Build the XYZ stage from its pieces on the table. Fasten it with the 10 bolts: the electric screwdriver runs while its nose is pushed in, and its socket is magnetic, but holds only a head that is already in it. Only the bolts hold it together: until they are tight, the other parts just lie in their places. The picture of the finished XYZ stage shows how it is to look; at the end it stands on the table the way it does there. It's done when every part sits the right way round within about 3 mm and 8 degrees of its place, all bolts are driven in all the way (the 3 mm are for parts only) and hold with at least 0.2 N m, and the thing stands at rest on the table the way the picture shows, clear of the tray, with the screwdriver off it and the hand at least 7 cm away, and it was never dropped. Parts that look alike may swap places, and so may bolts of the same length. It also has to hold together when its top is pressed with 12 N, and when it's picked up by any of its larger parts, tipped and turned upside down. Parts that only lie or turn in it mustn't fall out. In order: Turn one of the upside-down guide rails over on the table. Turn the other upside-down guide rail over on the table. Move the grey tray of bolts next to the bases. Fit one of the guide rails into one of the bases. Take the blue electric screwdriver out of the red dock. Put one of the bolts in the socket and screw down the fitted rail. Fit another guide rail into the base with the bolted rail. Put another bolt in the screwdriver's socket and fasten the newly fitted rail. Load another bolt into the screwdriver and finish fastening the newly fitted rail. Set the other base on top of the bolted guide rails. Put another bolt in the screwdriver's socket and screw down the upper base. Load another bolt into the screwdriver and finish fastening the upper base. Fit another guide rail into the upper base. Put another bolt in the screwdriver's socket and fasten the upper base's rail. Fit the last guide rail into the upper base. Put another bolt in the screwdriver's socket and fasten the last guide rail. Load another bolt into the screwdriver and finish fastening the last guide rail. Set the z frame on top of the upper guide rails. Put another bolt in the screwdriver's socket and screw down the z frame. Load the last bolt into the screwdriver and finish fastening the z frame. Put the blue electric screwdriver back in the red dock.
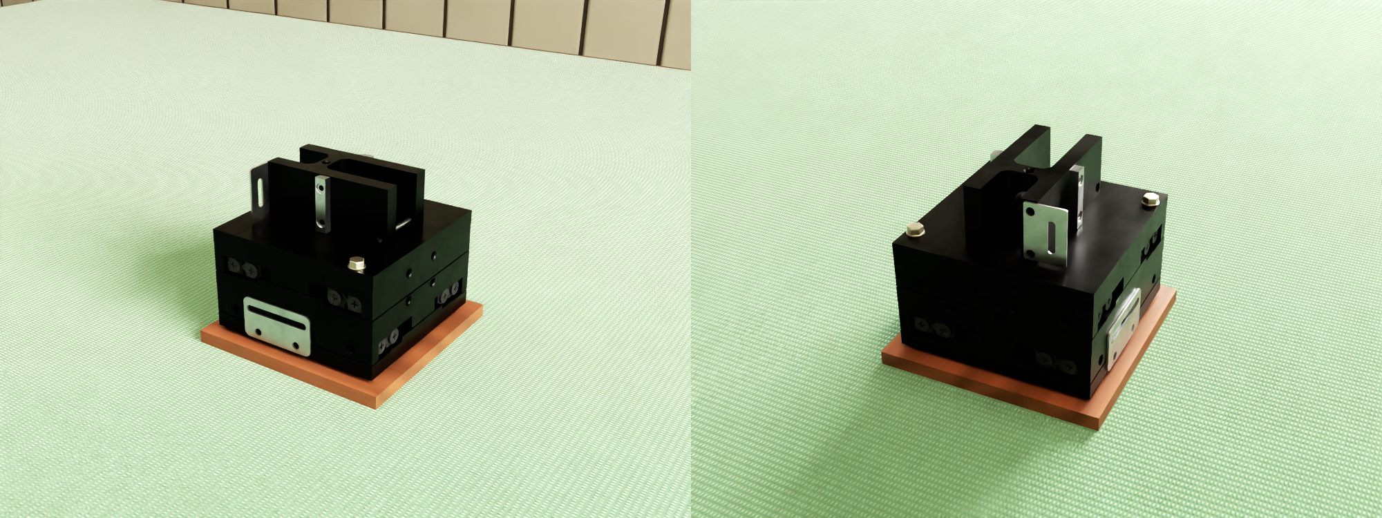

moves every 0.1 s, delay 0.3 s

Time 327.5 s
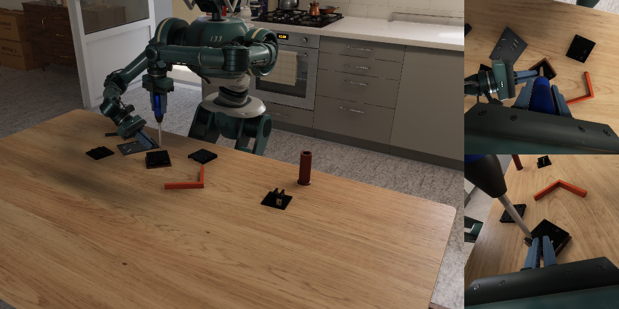C527 R426685630573560468458503409008e372653724 L433651636501600499584498446035e501593602

hold
R500500500
hold
hold
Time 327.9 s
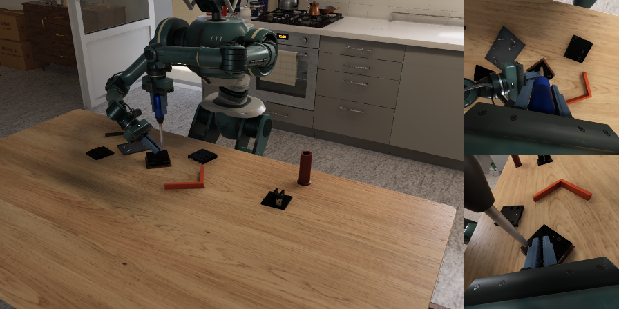C527 R430687627573561469459502409008e375655720 L434652636503600498584496446035e500593602

hold
hold
hold
hold
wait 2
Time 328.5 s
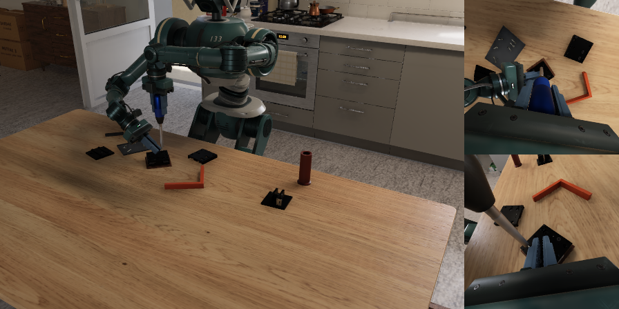C527 R430688627573561469459501409008e375655720 L434652636503600498584497446035e500593602

hold
hold
hold
hold
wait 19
